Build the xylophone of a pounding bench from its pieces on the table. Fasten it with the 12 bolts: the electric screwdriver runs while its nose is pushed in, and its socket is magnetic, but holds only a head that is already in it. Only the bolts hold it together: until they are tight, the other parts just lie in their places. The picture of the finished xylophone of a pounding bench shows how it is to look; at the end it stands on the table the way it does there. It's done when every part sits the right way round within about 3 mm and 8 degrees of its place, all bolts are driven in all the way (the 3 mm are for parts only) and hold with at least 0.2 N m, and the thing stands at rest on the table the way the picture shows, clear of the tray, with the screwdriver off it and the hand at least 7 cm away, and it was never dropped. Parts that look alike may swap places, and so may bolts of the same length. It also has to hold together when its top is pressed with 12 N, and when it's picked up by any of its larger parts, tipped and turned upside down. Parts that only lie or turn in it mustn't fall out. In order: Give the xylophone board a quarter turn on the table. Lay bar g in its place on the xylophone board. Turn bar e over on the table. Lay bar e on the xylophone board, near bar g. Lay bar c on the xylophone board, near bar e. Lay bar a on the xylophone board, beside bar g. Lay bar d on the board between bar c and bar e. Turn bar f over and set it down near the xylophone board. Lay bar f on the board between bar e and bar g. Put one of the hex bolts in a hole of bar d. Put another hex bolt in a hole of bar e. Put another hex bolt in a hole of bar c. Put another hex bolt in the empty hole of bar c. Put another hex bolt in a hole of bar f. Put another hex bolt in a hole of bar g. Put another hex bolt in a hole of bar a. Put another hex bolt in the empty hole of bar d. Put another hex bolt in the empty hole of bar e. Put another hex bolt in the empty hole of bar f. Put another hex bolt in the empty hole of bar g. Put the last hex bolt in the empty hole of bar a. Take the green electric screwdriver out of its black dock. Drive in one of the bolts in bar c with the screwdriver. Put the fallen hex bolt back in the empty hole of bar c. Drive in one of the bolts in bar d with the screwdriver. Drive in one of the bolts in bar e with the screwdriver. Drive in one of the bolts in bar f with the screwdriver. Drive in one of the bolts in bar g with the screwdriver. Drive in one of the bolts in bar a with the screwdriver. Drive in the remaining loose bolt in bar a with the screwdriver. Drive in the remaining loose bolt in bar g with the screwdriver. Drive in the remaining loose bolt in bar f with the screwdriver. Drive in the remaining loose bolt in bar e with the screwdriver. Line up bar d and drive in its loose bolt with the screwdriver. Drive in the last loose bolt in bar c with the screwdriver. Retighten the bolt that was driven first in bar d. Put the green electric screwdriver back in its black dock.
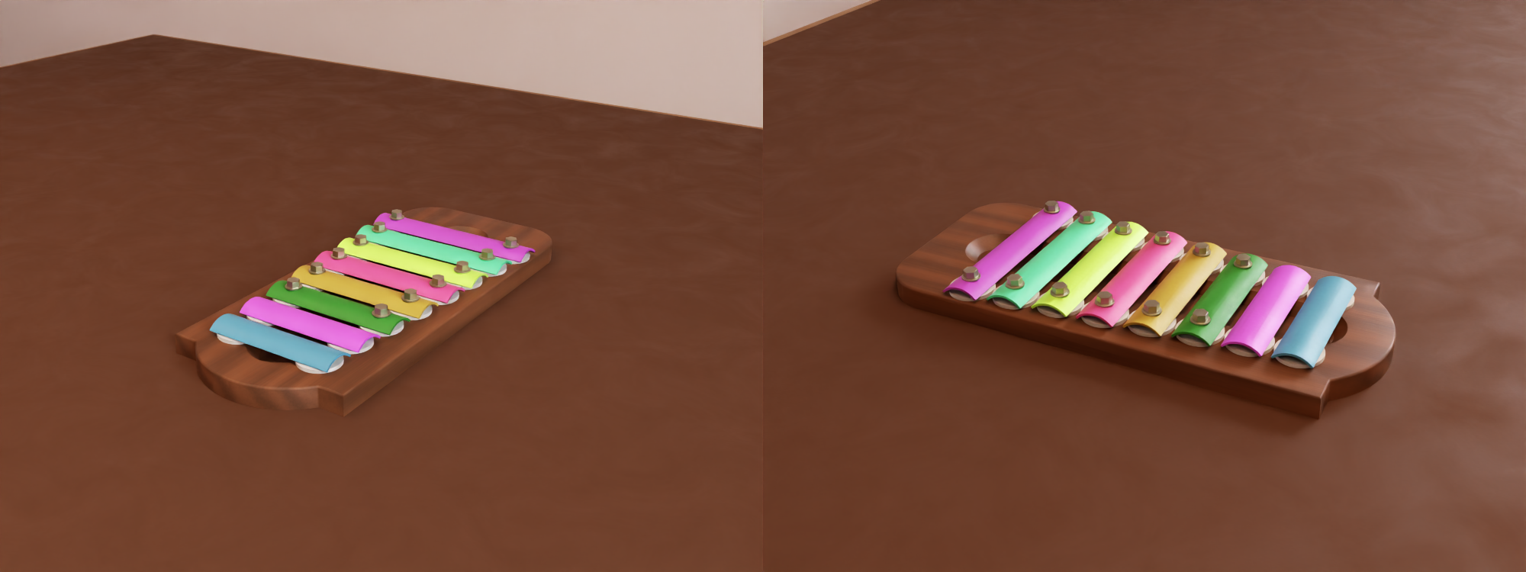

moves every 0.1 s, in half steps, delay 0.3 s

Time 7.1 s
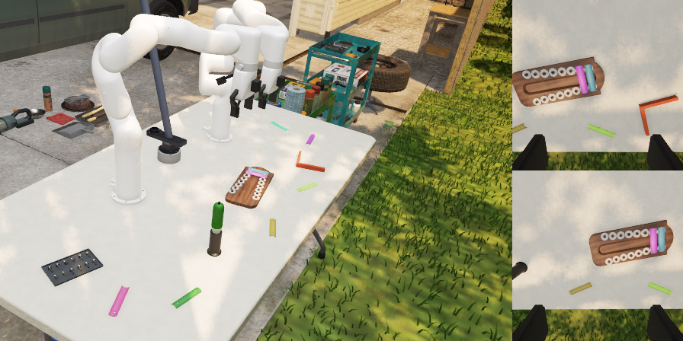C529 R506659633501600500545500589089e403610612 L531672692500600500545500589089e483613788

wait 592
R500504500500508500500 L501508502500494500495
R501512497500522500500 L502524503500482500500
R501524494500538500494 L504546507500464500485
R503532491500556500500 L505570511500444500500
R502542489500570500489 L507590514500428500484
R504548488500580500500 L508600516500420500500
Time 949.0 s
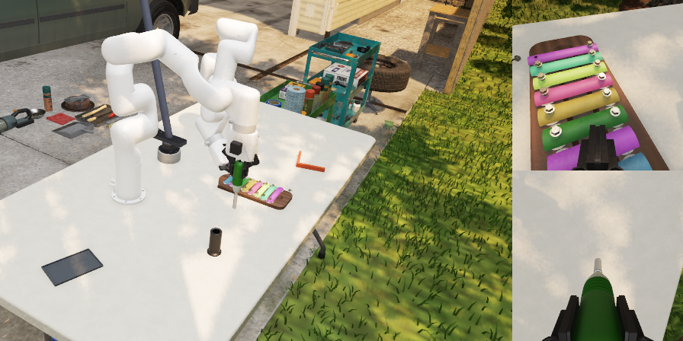C529 R509695589500600501591500458035e411610623 L509741659559556441430500429000e488614740

hold
hold
hold
hold
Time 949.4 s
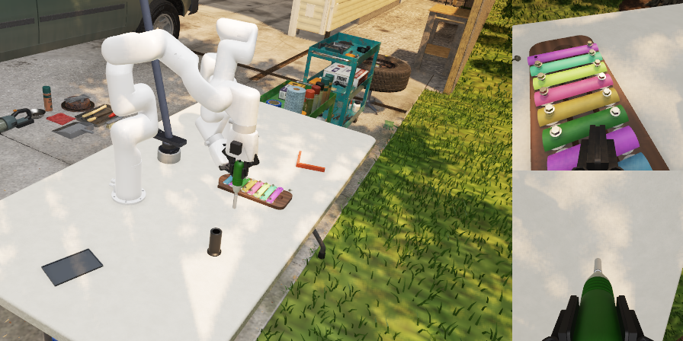C529 R509695589500600501591500458035e411610623 L509741659559556441430500429000e488614740

hold
hold
hold
hold
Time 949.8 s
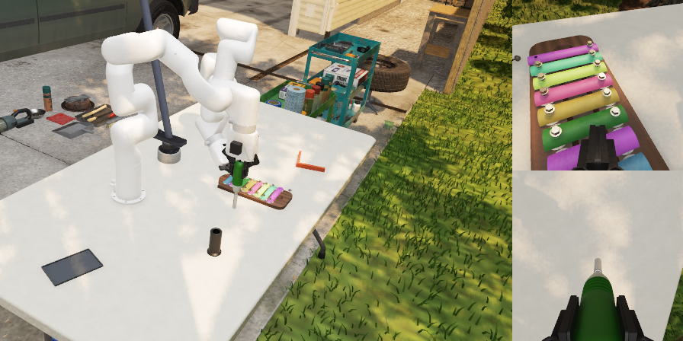C529 R509695589500600501591500458035e411610623 L509741659559556441430500429000e488614740

hold
hold
hold
hold
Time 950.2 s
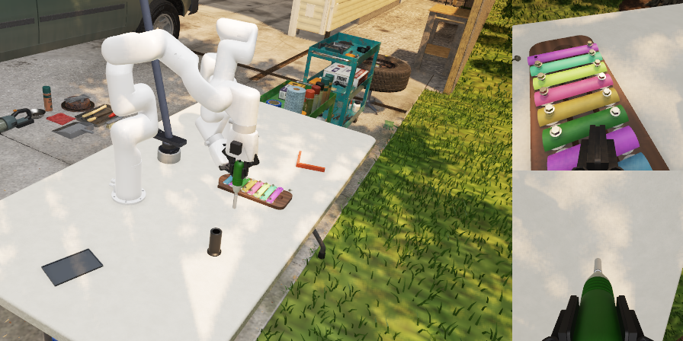C529 R509695589500600501591500458035e411610623 L509741659559556441430500429000e488614740

hold
hold
hold
hold
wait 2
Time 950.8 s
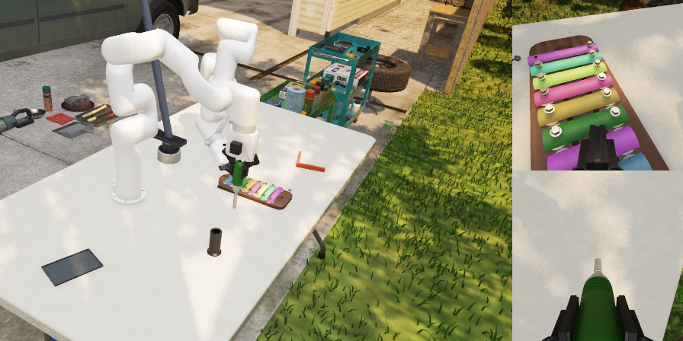C529 R509695589500600501591500458035e411610623 L509741659559556441430500429000e488614740

hold
hold
hold
hold
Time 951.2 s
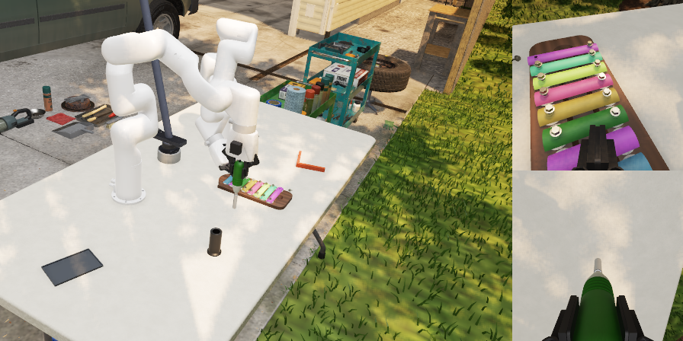C529 R509695589500600501591500458035e411610623 L509741659559556441430500429000e488614740

hold
hold
hold
hold
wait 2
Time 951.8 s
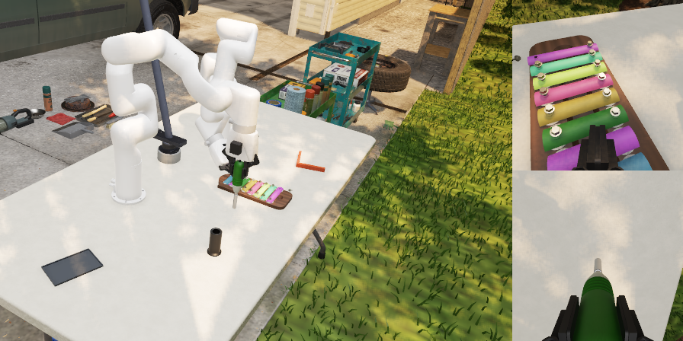C529 R509695589500600501591500458035e411610623 L509741659559556441430500429000e488614740

hold
hold
hold
hold
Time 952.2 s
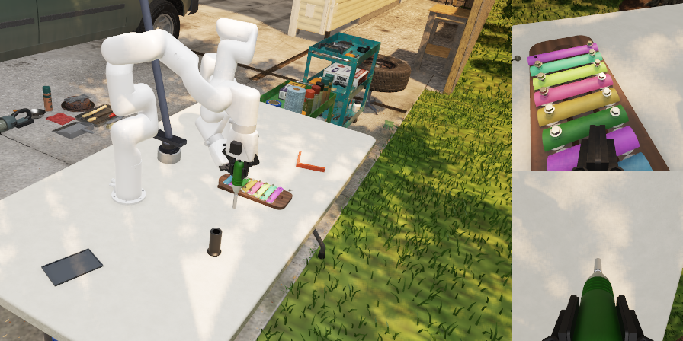C529 R509695589500600501591500458035e411610623 L509741659559556441430500429000e488614740

hold
hold
hold
hold
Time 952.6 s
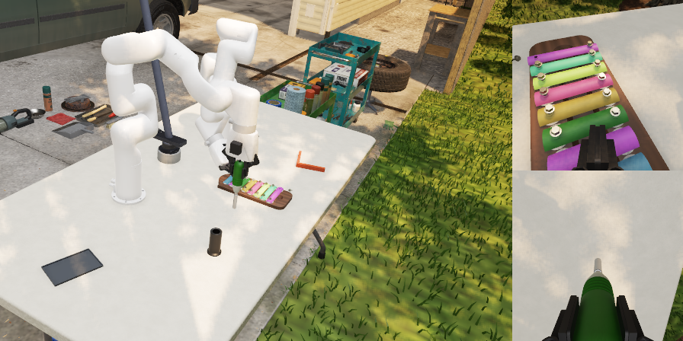C529 R509695589500600501591500458035e411610623 L509741659559556441430500429000e488614740

hold
hold
hold
hold
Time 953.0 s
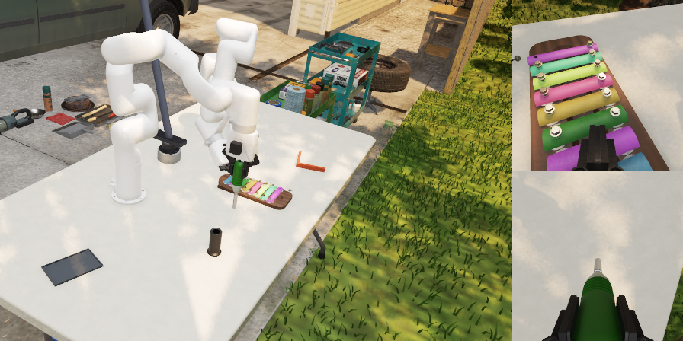C529 R509695589500600501591500458035e411610623 L509741659559556441430500429000e488614740

hold
hold
hold
hold
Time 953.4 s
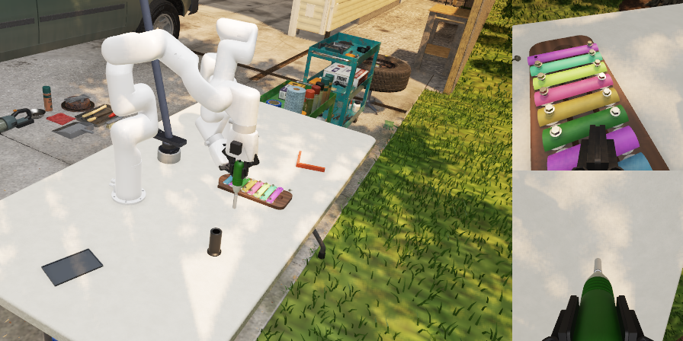C529 R509695589500600501591500458035e411610623 L509741659559556441430500429000e488614740

hold
hold
hold
hold
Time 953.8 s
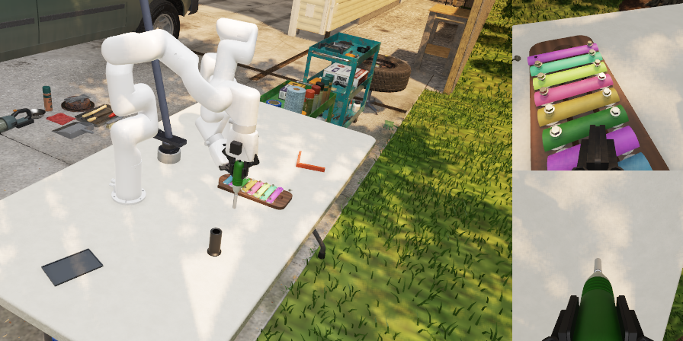C529 R509695589500600501591500458035e411610623 L509741659559556441430500429000e488614740

hold
hold
hold
hold
hold
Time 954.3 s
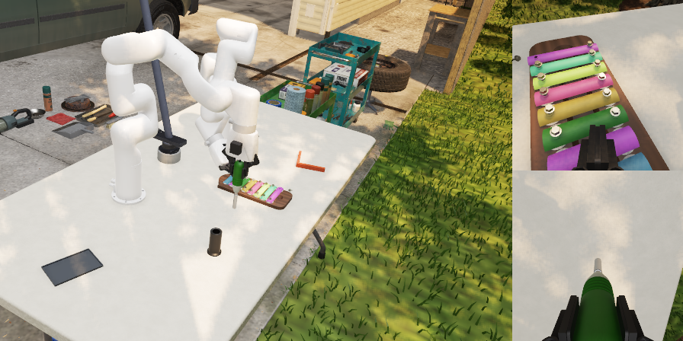C529 R509695589500600501591500458035e411610623 L509741659559556441430500429000e488614740

hold
hold
hold
hold
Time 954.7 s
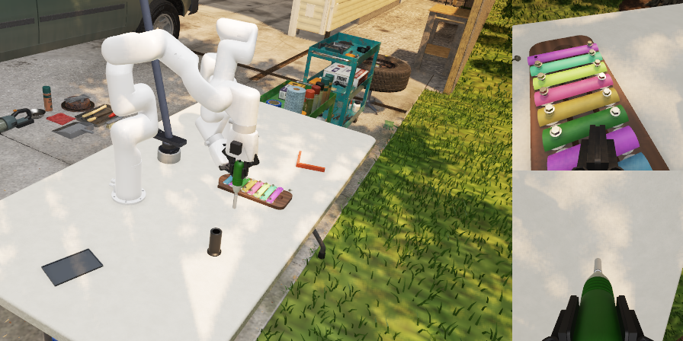C529 R509695589500600501591500458035e411610623 L509741659559556441430500429000e488614740

hold
hold
hold
hold
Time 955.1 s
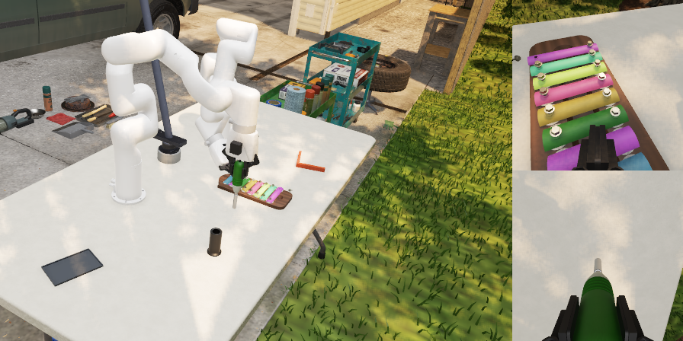C529 R509695589500600501591500458035e411610623 L509741659559556441430500429000e488614740

hold
hold
hold
hold
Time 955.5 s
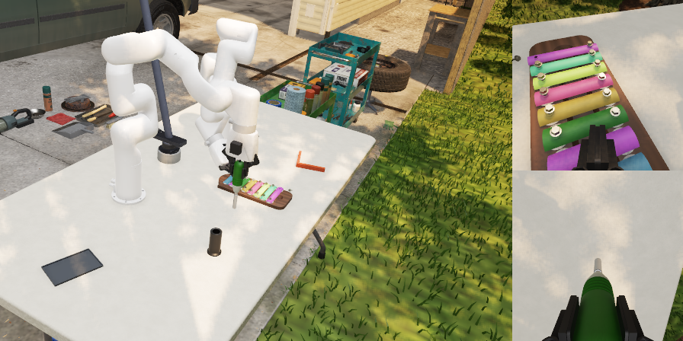C529 R509695589500600501591500458035e411610623 L509741659559556441430500429000e488614740

hold
hold
hold
hold
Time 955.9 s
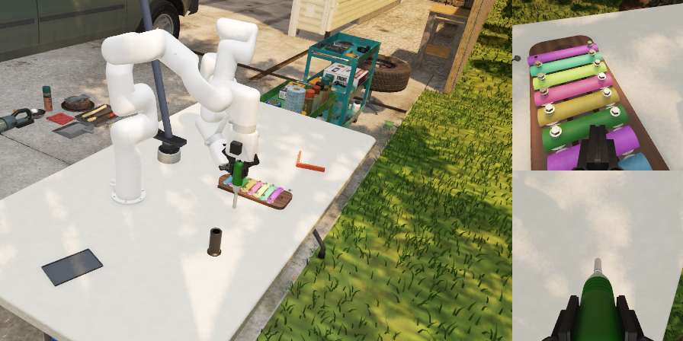C529 R509695589500600501591500458035e411610623 L509741659559556441430500429000e488614740

hold
hold
hold
hold
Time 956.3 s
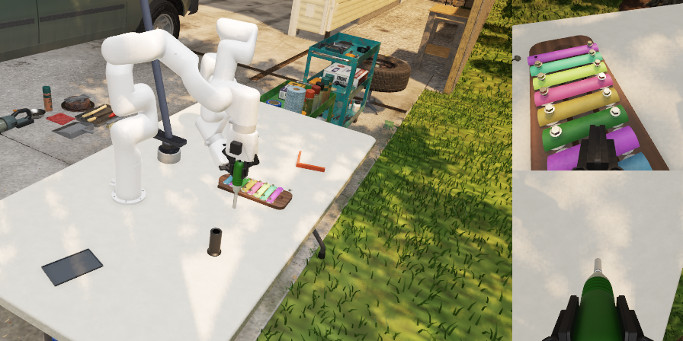C529 R509695589500600501591500458035e411610623 L509741659559556441430500429000e488614740

hold
hold
L499504503
L499494503
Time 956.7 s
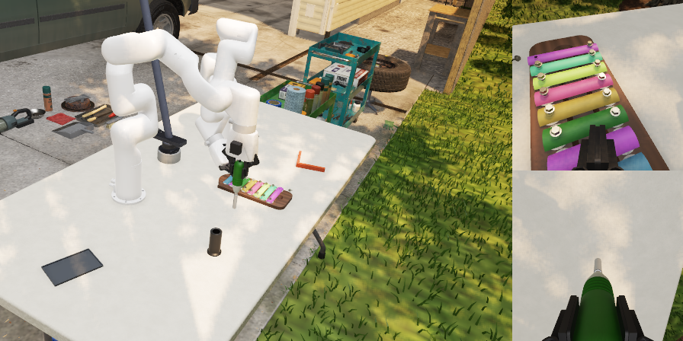C529 R509695589500600501591500458035e411610623 L509741659559556441430500429000e488614740

L499482503
L502472499
L506462498500496500500
L514452500501492502500
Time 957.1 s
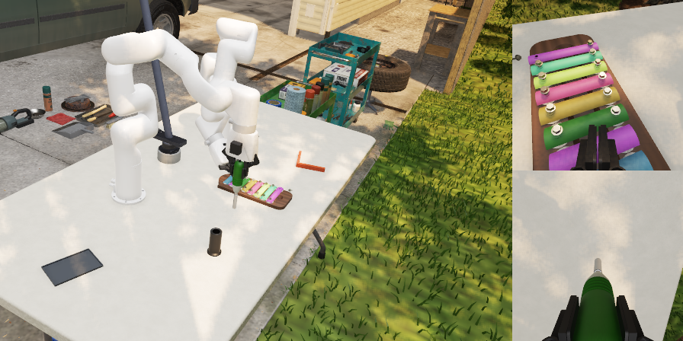C529 R509695589500600501591500458035e411610623 L509740660559557442430500429004e487614740

L534454497502476503505
L564474498503454505500
L587494497504438507500
L597504498504430507500
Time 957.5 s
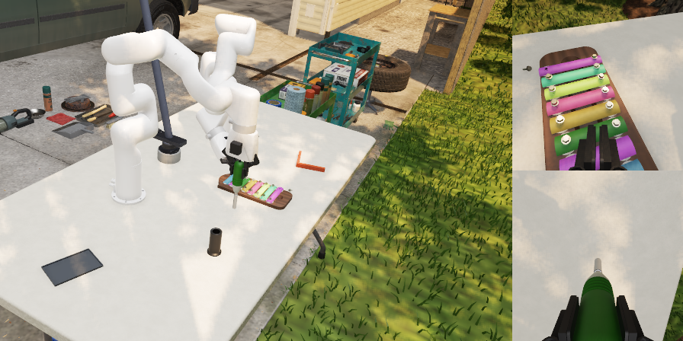C529 R509695589500600501591500458035e411610623 L511731660561557444433499426003e485612748

L602506497503424508507
L597510501502426511500
L601510500501424509509
L597510498501426509500
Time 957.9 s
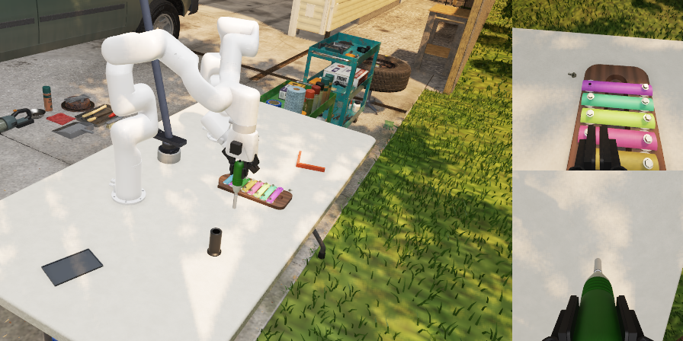C529 R509695589500600501591500458035e411610623 L529730659576561478472499404003e488613743

L597510498498426508500
L601508500496424508500
L582514501497436507500
L560520496497452507500
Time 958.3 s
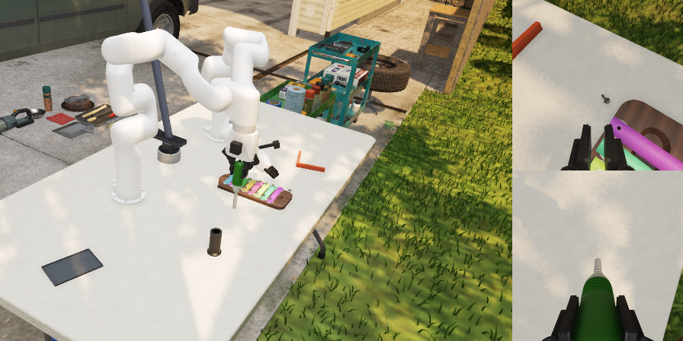C529 R509695589500600501591500458035e411610623 L549732659572567519526500403012e496620729

L537528497498472504505
L516530499498488501500
L504530499
L501528502499500498497
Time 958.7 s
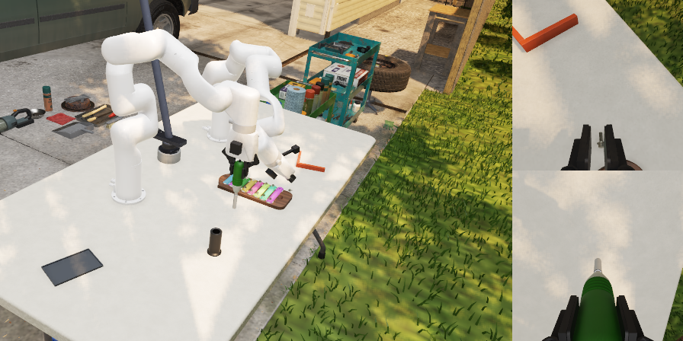C529 R509695589500600501591500458035e411610623 L565735659555571545563500423012e506632717

L500520500
hold
hold
L500500500500500500500
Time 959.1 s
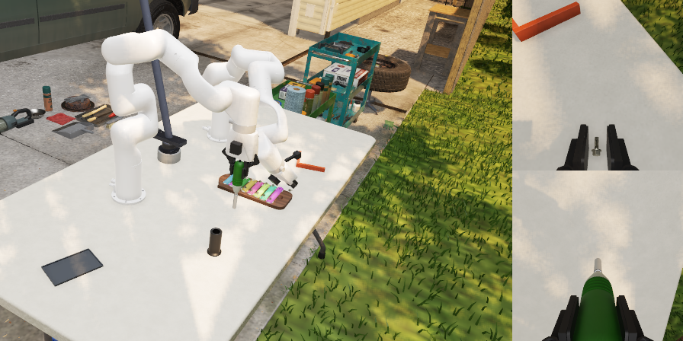C529 R509695589500600501591500458035e411610623 L566741659553571546566500425017e508636714

hold
L500500500
hold
hold
